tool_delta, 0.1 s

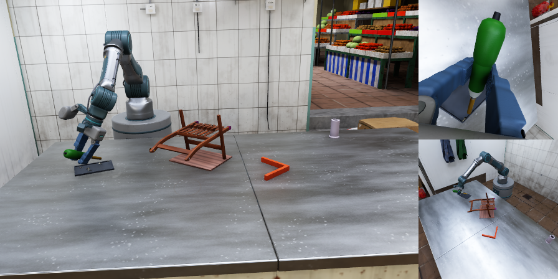R -516 457 1179, -49 86 -18, -80 -35 48, 25. Base. Camera 534, -1 32 95, 100 3 0

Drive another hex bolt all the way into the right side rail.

R494545513491488528475 B500500500
